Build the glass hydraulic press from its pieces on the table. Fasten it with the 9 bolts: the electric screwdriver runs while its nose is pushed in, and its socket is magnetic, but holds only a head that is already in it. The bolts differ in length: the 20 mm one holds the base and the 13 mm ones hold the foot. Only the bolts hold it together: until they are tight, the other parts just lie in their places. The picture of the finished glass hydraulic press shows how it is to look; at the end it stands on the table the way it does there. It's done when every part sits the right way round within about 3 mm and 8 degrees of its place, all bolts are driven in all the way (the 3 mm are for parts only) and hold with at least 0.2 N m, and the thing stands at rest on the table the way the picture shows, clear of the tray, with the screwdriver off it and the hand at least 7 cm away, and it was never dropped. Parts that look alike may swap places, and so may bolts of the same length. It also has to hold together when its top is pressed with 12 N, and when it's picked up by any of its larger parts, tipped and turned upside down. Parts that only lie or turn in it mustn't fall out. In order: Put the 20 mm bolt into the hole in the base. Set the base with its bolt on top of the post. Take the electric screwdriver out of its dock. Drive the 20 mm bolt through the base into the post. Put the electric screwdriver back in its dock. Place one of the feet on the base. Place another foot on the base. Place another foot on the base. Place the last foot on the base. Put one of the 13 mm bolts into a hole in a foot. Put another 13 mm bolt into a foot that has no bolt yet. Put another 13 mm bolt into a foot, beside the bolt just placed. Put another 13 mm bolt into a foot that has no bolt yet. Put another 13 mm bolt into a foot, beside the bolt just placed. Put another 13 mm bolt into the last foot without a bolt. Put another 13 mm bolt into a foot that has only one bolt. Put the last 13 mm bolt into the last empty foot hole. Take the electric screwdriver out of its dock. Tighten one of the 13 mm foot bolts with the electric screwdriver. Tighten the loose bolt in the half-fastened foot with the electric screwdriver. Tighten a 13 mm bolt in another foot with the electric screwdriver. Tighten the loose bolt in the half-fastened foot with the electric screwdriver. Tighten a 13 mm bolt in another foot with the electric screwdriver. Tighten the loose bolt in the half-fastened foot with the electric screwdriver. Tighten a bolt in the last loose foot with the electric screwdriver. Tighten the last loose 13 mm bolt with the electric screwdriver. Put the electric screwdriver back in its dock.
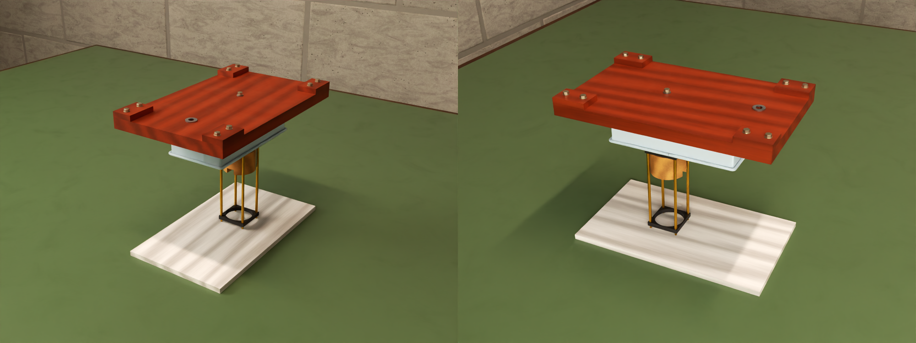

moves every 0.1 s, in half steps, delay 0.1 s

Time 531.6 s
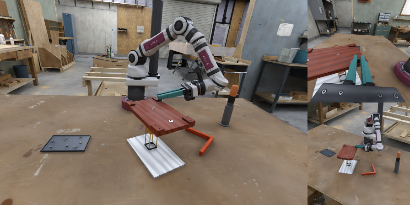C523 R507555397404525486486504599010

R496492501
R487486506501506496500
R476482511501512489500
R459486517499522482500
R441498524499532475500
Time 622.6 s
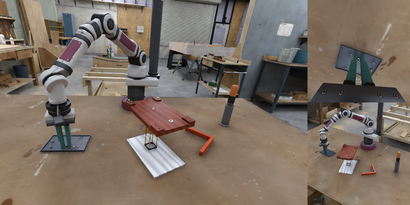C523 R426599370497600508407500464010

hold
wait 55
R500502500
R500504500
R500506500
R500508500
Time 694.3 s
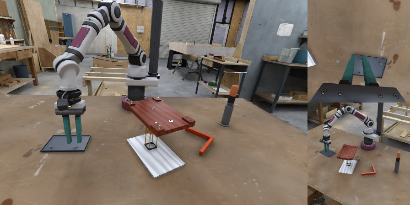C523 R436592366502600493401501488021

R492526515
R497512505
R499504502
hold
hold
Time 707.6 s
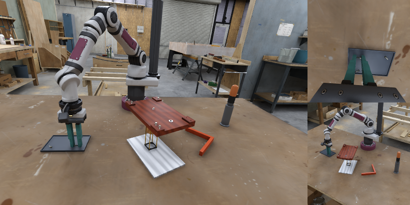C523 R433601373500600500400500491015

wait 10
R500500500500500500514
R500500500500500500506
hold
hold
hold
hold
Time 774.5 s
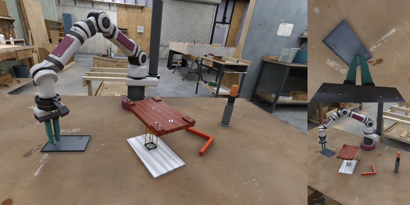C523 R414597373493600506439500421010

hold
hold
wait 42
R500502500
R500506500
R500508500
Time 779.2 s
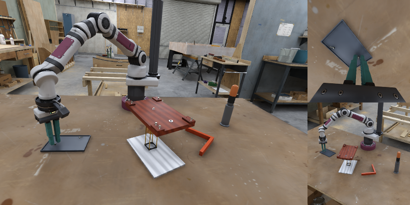C523 R414598373493600506438500421010

R500510500
R499512498
R502512499
R502510499
R500508500
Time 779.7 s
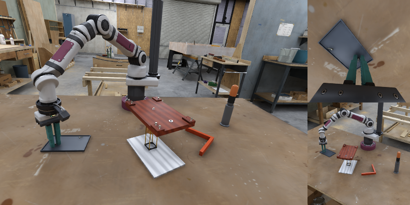C523 R415601372493600506438500421009

R500500500
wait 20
R500500500500500500490
hold
hold
hold
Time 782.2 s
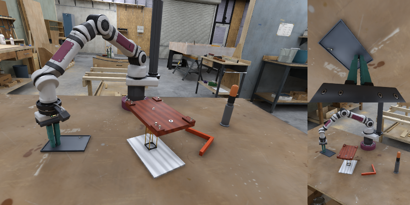C523 R415601372493600506438500421006

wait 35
R500498500
R500494500
R504484499498500499500
R510468499496496495500
R524448497493492490500
R543432497488486483500
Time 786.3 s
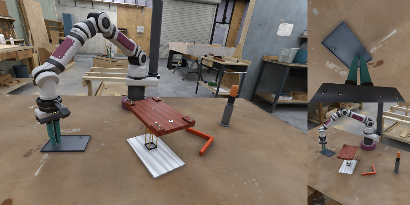C523 R416598372494600504439500421006

R562422498486482475500
R579418497482478468500
R589420498481478464500
R595424502482478462500
R597426504483480459500
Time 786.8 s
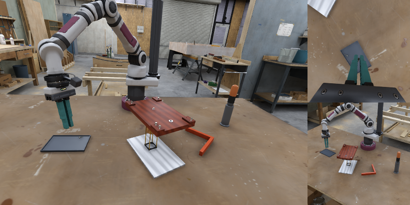C523 R432578372516598490453499412006

R602428505483482457500
R602428506482482455500
R603430510484484455500
R603434515485486452500
R603440521487486452500
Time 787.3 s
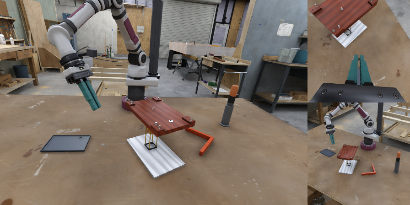C523 R458559373551584481467499406006

R606448524487486452500
R609454529489484449500
R610466533489482449500
R607478536491478449500
R597496535494476452500
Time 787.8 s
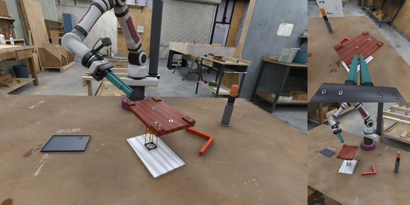C523 R486546380583554482479499402006

R578514531496476459500
R557524522499482471500
R532522515501490483500
R513514509500494492500
hold
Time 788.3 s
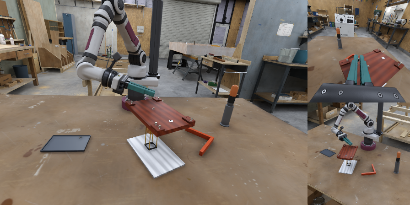C523 R504549387597525496495500400006

hold
hold
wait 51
R502500506
R505500515
R506502527
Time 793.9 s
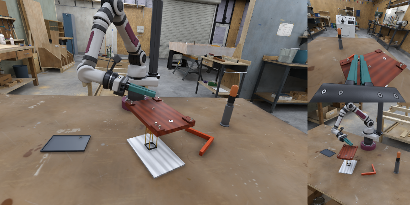C523 R504550388597524497497500400006

R505502538
R506504542
R508504539
R505506532
R503508524
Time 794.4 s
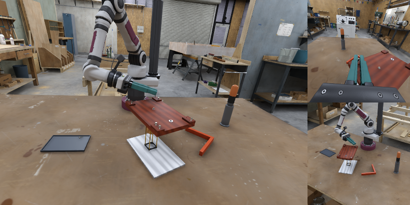C523 R506550397597524496496500400006

R503508518
R502506512
R500504506
hold
hold
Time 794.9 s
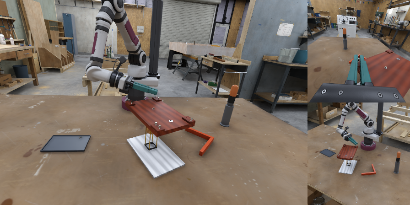C523 R506552401597524497497500400006

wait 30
R501502502
R499502502
R498502501
hold
hold
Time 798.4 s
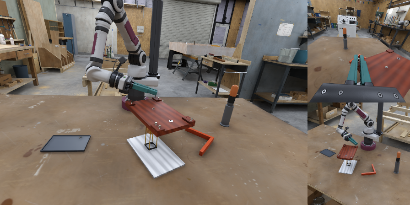C523 R506553401597524497497500400006

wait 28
R500502500
hold
R500502500
R500504500
hold
R500502500
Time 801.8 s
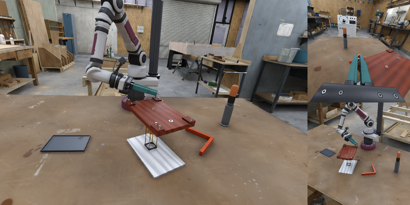C523 R506553401597524497497500400006

R500502500
hold
R500502500
R500504500
hold
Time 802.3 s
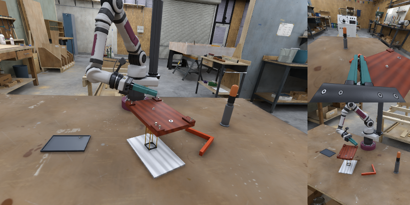C523 R506554401597524497497500400006

R500502500
R500502500
R500504500
hold
R500502500
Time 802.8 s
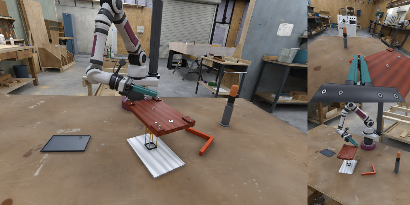C523 R506555402597524497497500400006

R500502500
R500502500
hold
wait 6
R500500500500500500514
R500500500500500500504
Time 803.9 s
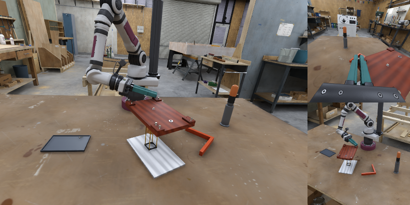C523 R506555402597524497497500400006

hold
hold
hold
hold
hold
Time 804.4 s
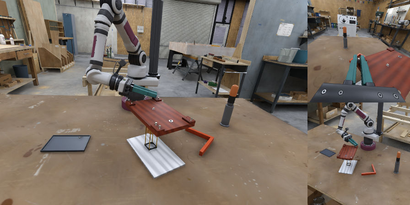C523 R506555402597524497497500400010

hold
hold
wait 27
R500496500
R497490503501498504500
R486484510500494508500
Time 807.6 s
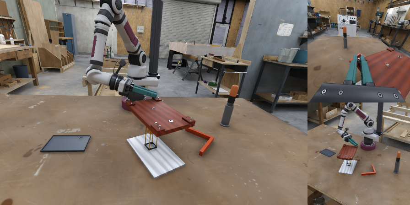C523 R506555402597524497497500400010

R473486521498488515500
R458494534497478526500
R446506542498470534500
R438522542496464541500
R436534536491462545500
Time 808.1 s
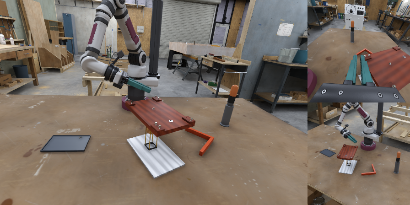C523 R498553408591541510511499401010

R435540528489460545500
R434544518486460544500
R432548504482460543500
R431550492479460542500
R427552480475460543500
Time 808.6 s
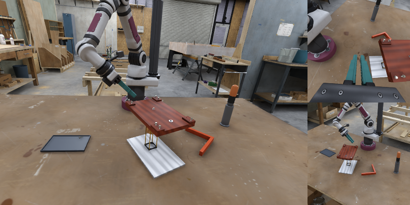C523 R481563414561573529544499410010

R426552468472460540500
R422552457470462538500
R419554447469464535500
R415554440468464533500
R412552437469466528500
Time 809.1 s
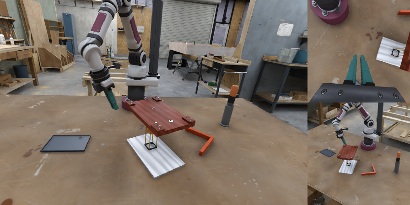C523 R461577405524594523571499430010

R411548435468470526500
R414546436469472522500
R419548439472474519500
R430548450477480515500
R450546465483486512500
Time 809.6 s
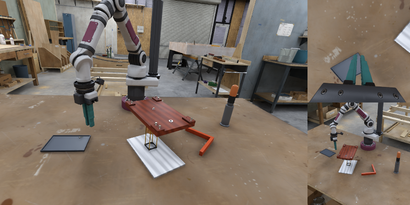C523 R439590389502600502588499452010

R468538478488490508500
R482524489
R493514496
hold
hold
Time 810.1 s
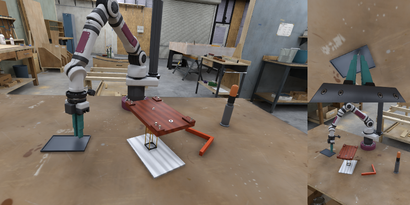C523 R431598384497600493591500459010

hold
hold
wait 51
R500502500
R498506501
R498508501
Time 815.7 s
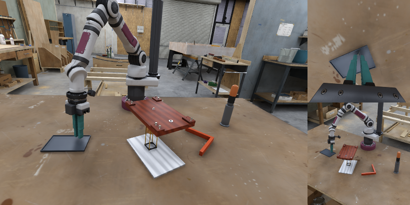C523 R431599384497600493591500459010

R498510501
R500510500
R500510500
R501508502
R501508502
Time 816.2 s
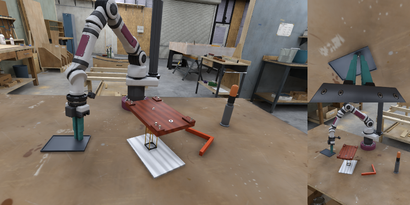C523 R431601384497600493591500459010

R500500500
hold
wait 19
R500500500500500500490
hold
hold
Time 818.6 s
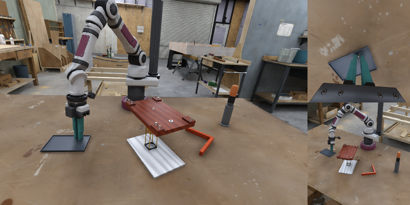C523 R431601384497600493591500459009

hold
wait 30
R500496500
R500492500500502500500
R500488500500510500500
R499486498500520500500
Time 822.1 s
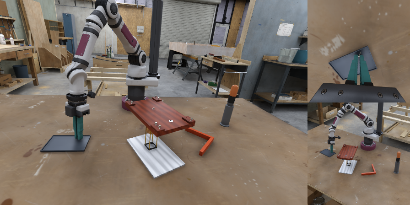C523 R431600384497600493590500457005

R499488496500532500500
R499492496500544500500
R499498496500548500500
R500504494500544500500
R501506496500530500500
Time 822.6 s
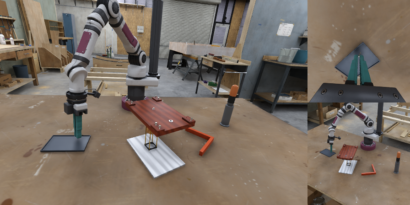C523 R431598383494600494571500429005

R501506498498516501500
hold
R500500500500502500500
hold
R500500500
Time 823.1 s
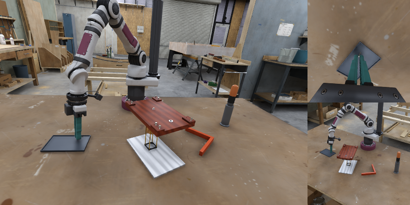C523 R431599383493600495562500422005

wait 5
R500504500
R500508500
R500512500
R499512498
R499510498
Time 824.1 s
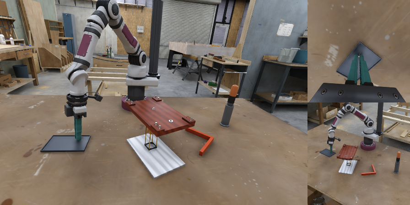C523 R431600383493600495563500422005

R500506500
R501500502
hold
R500500500
hold
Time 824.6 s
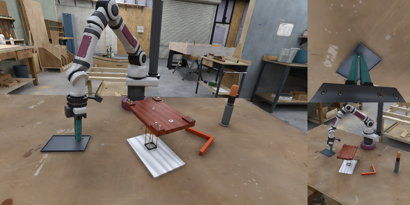C523 R431601383493600495563500422005

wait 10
R500500500500500500514
R500500500500500500504
hold
hold
hold
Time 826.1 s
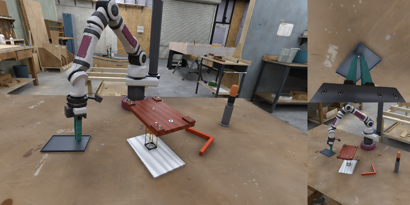C523 R431601383493600495563500422009

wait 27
R500496500
R500492500
R500488500500494500500
R500484500500486500500
R499484498500472500500
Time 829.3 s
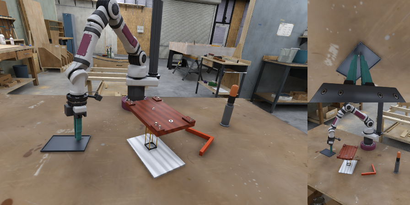C523 R431599383494600495565500424009

R499488498500460500500
R500494500500450500500
R500498500500444500500
R500498500500442500500
R499496498500442500500
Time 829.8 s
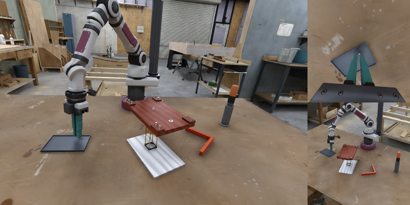C523 R431597382496600492590500456009

R499496498500442500500
R500498500500442500500
R502498499500442500500
R502498499500442500500
R500498500500442500500
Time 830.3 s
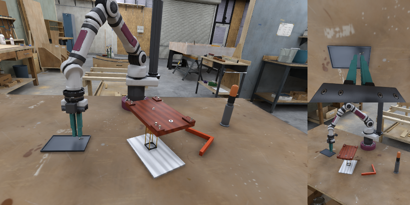C523 R431596382501600491600500508009

R501500502500442500500
R501500502500442500500
R501498502500442500500
R500498500500442500500
R500498500500442500500
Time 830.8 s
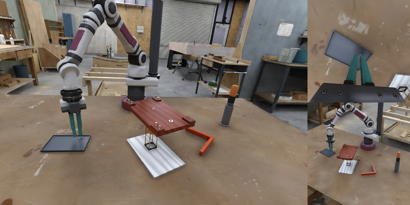C523 R431596382505600493582499557009

R500498500500442500500
R500496500501442502500
R501498502500442500500
R501498502500442500500
R501498502500444500500
